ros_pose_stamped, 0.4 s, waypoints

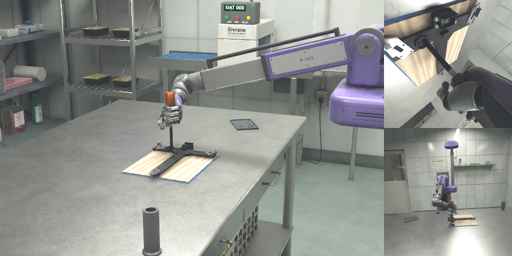R 750 142 135, 51 84 -17, -81 41 -42, 0, tips 36 65 101, 19 32 73, 5 28 74, -8 25 70, -21 27 69. Base. Camera -70 1789 652, 37 -89 -28, -92 -38 -1
pose: {position: {x: 0.7496, y: 0.1417, z: 0.1350}, orientation: {x: -0.512, y: 0.569, z: 0.184, w: 0.617}}
gripper: {position: 0.0000}
thumb: {thumb_x: 0.0365, thumb_y: 0.0652, thumb_z: 0.1015}
index: {index_x: 0.0188, index_y: 0.0316, index_z: 0.0734}
middle: {middle_x: 0.0055, middle_y: 0.0284, middle_z: 0.0739}
ring: {ring_x: -0.0083, ring_y: 0.0254, ring_z: 0.0704}
little: {little_x: -0.0208, little_y: 0.0272, little_z: 0.0686}
base: {forward: 0.0000, left: 0.0000, turn_left: 0.000}

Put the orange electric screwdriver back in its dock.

pose: {position: {x: 0.7300, y: 0.1627, z: 0.1498}, orientation: {x: -0.547, y: 0.530, z: 0.166, w: 0.627}}
thumb: {thumb_x: 0.0351, thumb_y: 0.0683, thumb_z: 0.0997}
index: {index_x: 0.0192, index_y: 0.0313, index_z: 0.0676}
middle: {middle_x: 0.0058, middle_y: 0.0289, middle_z: 0.0719}
ring: {ring_x: -0.0081, ring_y: 0.0283, ring_z: 0.0544}
little: {little_x: -0.0179, little_y: 0.0290, little_z: 0.0496}
base: {forward: -0.0001, left: -0.0003, turn_left: -0.001}
